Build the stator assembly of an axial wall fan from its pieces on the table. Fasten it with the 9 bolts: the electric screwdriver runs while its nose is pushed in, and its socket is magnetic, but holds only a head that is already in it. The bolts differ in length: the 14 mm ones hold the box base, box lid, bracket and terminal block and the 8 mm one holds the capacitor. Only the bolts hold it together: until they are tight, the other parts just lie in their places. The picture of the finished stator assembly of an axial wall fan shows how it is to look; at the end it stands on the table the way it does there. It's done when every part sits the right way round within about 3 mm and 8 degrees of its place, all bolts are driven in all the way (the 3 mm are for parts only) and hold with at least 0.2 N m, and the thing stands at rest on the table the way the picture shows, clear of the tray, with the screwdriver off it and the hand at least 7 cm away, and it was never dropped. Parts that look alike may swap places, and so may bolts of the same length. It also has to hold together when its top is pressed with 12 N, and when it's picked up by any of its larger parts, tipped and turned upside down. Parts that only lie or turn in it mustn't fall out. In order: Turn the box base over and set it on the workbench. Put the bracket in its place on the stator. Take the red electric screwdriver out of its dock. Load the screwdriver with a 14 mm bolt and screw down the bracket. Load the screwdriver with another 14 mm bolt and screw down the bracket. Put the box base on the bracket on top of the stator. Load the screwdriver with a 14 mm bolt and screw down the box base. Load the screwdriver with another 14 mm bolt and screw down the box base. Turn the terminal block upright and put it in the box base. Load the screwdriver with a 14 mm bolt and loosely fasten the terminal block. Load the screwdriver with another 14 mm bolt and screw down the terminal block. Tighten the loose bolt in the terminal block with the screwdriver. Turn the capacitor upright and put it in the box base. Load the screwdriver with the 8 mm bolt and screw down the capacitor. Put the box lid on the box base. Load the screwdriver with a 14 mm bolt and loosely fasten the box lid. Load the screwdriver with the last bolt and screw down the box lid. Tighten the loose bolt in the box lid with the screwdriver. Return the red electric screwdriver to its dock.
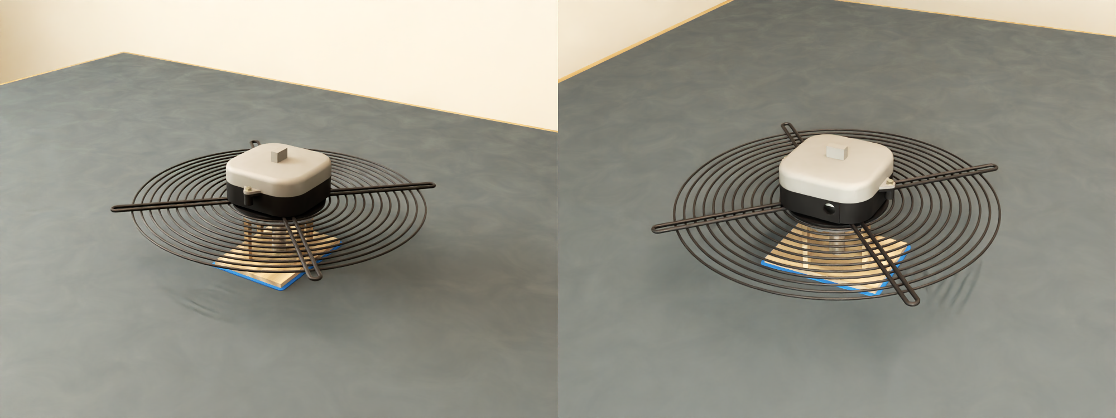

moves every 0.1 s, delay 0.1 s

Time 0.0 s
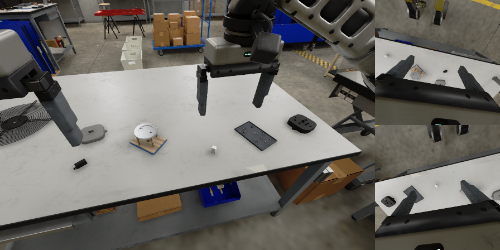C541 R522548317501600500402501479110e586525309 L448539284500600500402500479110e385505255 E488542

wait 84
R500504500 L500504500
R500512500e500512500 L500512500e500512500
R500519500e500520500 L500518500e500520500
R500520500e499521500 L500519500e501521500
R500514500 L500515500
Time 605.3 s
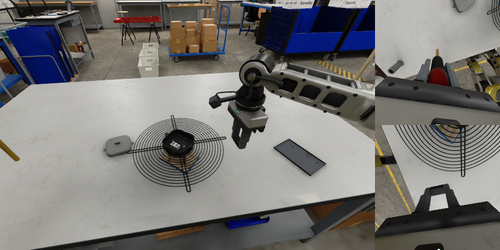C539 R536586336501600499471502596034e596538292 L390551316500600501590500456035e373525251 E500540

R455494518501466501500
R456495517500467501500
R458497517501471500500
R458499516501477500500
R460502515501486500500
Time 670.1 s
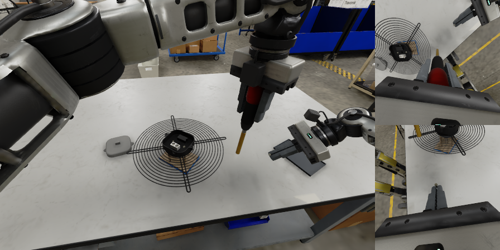C539 R562598329420559502495490599002e621547260 L535553323500600500562500421035e469511298 E500540

R452485486492504529500
R457489491494503522500
R465494495497501514500
R475498498499500507500
R483501499499500502500
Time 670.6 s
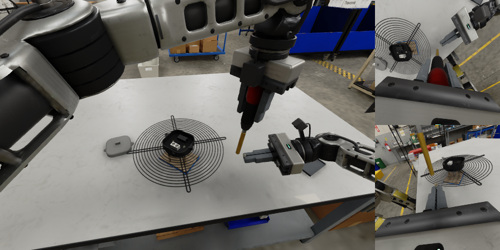C539 R540592324403523502502500600002e619556259 L535553323500600500562500421035e469511298 E500540

R491501500
hold
hold
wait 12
R497496498
R494493497
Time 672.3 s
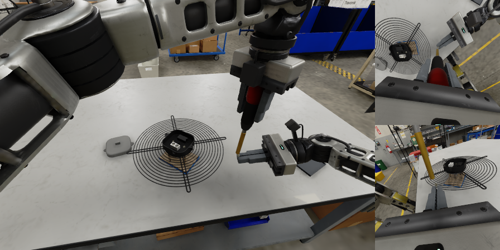C539 R537592324403522502502500600002e618558260 L535553323500600500562500421035e469511298 E500540

R495493498
R498494499
R499495500
R500496501
hold
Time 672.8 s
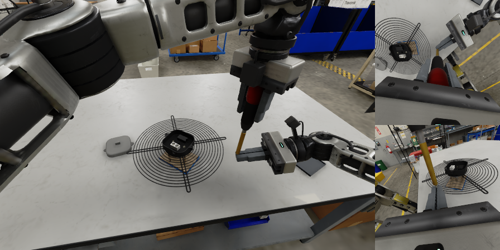C539 R535589323403523502502500600002e619557259 L535553323500600500562500421035e469511298 E500540

R499498502
R498498501
R498499498
R500499497
R502499498 L500501500500498500500
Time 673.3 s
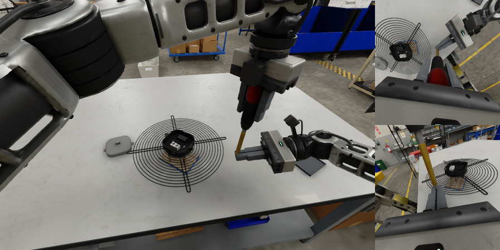C539 R534589323403523502502500600002e619556260 L535552323500600500562500421035e469511298 E500540

R503498500 L500501500500486500500
R502498502 L500501500500474500500
R500498502 L500500500500469500500
R498499501 L500501499500468500500
R498499499 L500501499499467500500
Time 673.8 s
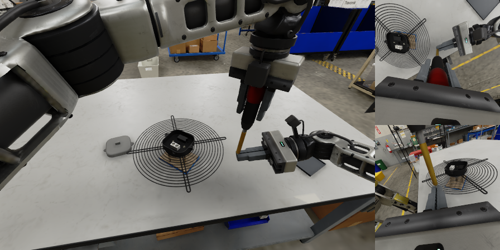C539 R535588323403523502502500600002e619556259 L535552323500600501583500445035e469511298 E500540

R500499498 L499500499499467500500
R502498498 L499500499500467500500
R502499500 L500500499500468500500
R501499501 L500501500500468500500
L500501500500467500500
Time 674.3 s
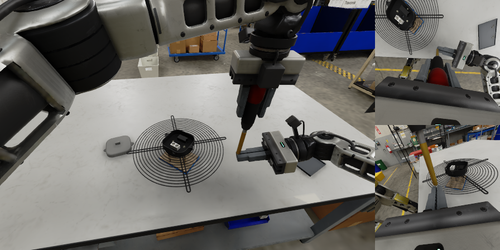C539 R535588323403523502502500600002e619556259 L535552323500600500600500503035e468509298 E500540

L500501500499467500500
R499499500 L500501500499468500500
R500499499 L500501500500468500500
L500501500500471500500
R501498500 L499501500500490500500
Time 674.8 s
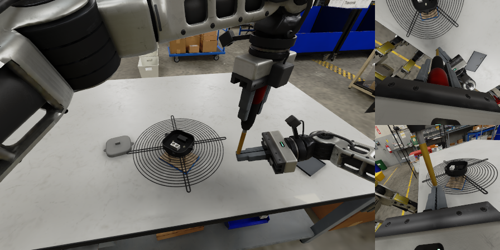C539 R535589323403523502502500600002e619556259 L535552323500600500580500559035e468508297 E500540

L500501500500507500500
R500498500 L500501500500504500500
L500501500500495500500
L500501499500498500500
L500501500500506500500
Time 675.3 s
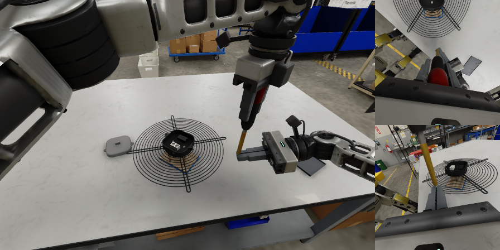C539 R535588323403523502502500600002e619556259 L535552323500600500574500567035e468508298 E500540

L501501500500505500500
L501501500500499500500
hold
R500499500 L500501500500501500500
hold
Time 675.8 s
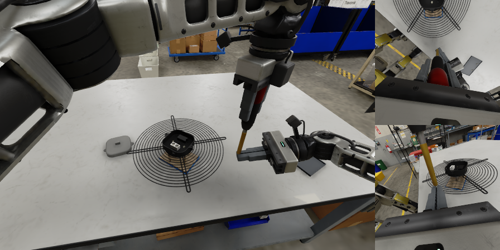C539 R535588323403523502502500600002e619556259 L535552323500600500575500566035e469508297 E500540

hold
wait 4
R500500500
R500501499
R501500499
R501498499
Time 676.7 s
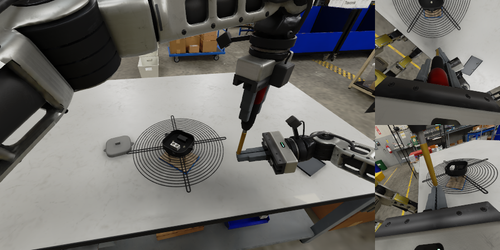C539 R535589323403523502502500600002e619556259 L535553323500600500576500565035e469508297 E500540

R500497499
R499497499
R500498500
R503498500
R503498502
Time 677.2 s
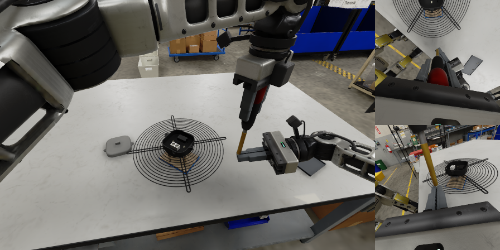C539 R536588322403523502502500600002e619556259 L536552323500600499576500565035e469508297 E500540

R500499503
R498499502e499499503 L499501500500509500500
R497499500 L499501499500522500500
R498499499 L500500498500530500500
R500499498 L501500499500533500500
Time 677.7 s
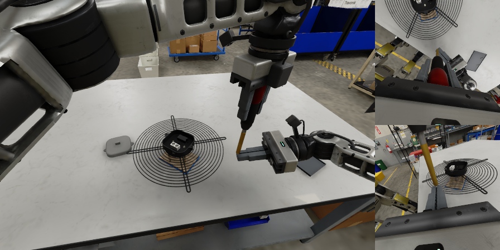C539 R535588323403523502502500600001e619556259 L535552323500600501588500548035e468508298 E500540

R502499499 L501500499500533500500
R502499501500500501500 L500500500500532500500
R501499502 L499500500500532500500
R499499501 L499501500499533500500
L500501500499533501500
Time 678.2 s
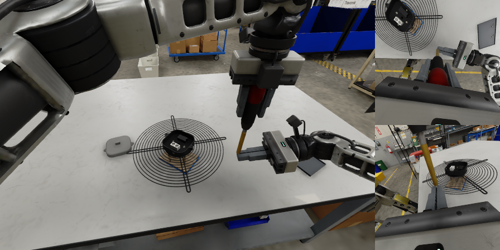C539 R536588323403522502502500600002e619556259 L535552323501600501599499489035e468509298 E500540

R498499499 L500500500500532501500
R499499499 L501500499500532500500
R500499499 L501500499500533500500
R501500500 L501500500500533500500
R500501501 L500499500500532500500
